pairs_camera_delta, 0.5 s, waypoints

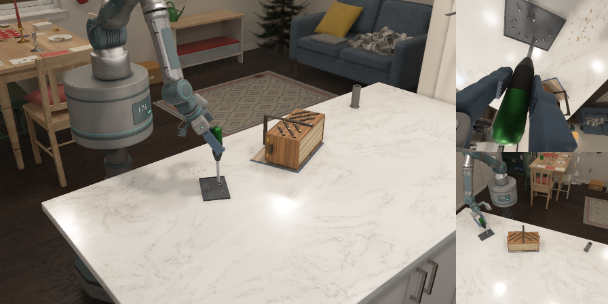R -37 -26 1642, 51 66 55, -23 -51 83, 36. Base. Camera 1674, -1 -88 -47

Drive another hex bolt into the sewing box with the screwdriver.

position x=-7 y=+19 z=-36 rotation rx=+15.6 ry=+24.0 rz=+14.0 grip=-36 | base forward=+0 left=+0 turn_left=+0.0
